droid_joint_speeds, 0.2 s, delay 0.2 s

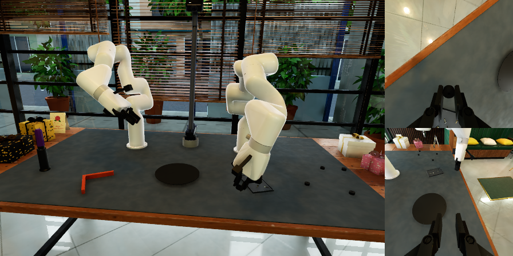R joints 52 -25 -51 138 44 53 -106, 474 -197 288, 16 80 -57, 99 -16 6, 25. L joints 15 32 -16 94 29 65 -50, 627 247 108, -11 -29 -95, -57 -77 30, 20. Camera 1378 136 528, -95 -9 -29, -10 100 2

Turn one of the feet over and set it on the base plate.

[0.49, -0.17, -0.38, 0.18, 0.94, -0.19, -0.71, 0.72, -0.02, -0.06, 0.03, -0.03, 0.58, 0.50, 0.05, 1.00]
